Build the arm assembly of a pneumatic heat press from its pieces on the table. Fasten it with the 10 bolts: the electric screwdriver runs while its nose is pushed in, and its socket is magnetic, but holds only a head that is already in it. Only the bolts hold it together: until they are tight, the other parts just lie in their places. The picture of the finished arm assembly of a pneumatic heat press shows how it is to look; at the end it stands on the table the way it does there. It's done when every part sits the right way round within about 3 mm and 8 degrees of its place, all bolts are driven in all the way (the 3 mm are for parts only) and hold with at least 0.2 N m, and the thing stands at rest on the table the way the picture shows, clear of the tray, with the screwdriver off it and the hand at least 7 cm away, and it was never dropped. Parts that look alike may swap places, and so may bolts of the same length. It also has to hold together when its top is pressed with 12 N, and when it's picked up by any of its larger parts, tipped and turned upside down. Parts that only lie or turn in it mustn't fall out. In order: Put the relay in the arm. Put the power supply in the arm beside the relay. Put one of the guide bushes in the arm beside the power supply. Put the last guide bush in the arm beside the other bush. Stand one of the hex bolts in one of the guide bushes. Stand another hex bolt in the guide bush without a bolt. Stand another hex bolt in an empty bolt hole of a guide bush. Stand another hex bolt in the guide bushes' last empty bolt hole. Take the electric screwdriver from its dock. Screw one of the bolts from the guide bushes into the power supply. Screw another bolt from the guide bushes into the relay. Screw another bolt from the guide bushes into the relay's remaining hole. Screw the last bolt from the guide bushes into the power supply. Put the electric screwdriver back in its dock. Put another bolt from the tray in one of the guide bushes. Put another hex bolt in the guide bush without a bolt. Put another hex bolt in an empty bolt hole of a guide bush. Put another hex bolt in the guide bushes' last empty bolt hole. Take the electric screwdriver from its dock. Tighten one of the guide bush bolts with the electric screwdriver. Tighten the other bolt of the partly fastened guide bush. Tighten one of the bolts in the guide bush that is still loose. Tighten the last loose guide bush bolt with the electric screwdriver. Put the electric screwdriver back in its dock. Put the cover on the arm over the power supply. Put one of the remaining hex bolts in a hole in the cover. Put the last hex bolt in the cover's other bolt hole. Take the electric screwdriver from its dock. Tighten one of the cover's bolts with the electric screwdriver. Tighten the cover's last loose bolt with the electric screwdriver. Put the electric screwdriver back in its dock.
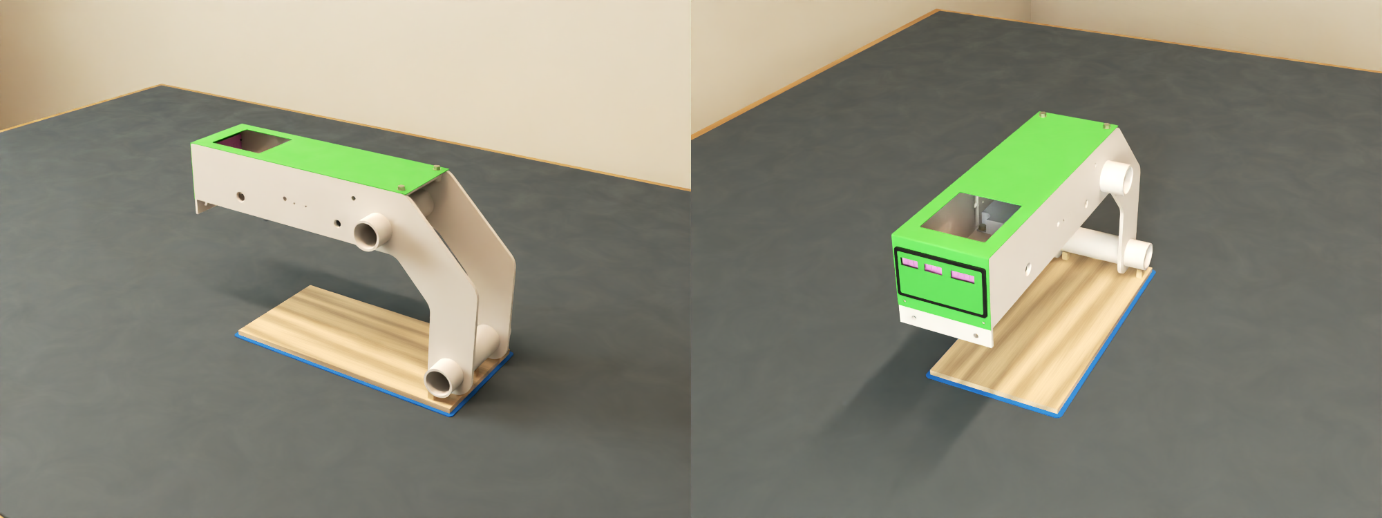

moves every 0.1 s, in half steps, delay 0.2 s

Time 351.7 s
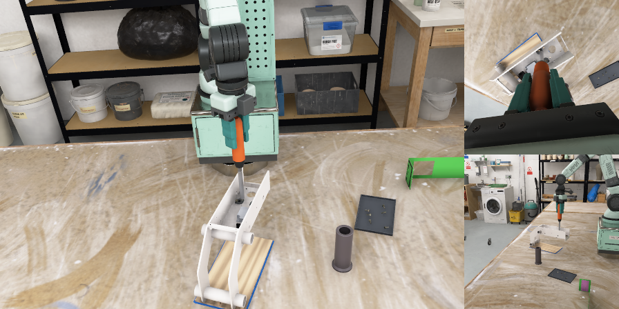C532 R493631468500600500570500572029e483523532

hold
R500500498
R500500496
R502500498
R504500500
hold
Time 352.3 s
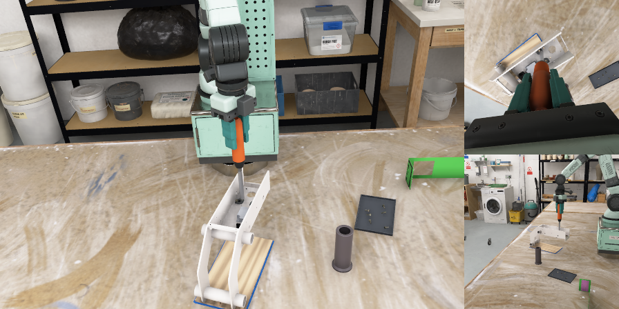C532 R493632468500600501570499572029e483523532

R502500502
R500500504
R498500504
hold
